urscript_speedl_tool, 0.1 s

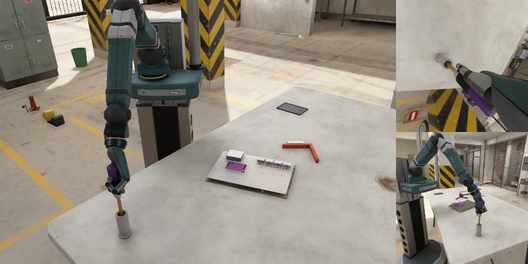R -308 613 775, -63 52 -58, 74 62 -25, 0, tips 72 92 78, 22 48 84, 5 41 72. Base. Camera 815, -2 48 88, 100 4 0

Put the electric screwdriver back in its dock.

speedl(in_tool([0.040, 0.044, 0.038, 0.00, 0.00, 0.00]), a=5)
rq_move(255)
set_thumb([0.000, 0.000, 0.000])
set_index([0.000, 0.000, 0.000])
set_middle([0.000, 0.000, 0.000])
set_base([0.000, 0.000, 0.00])
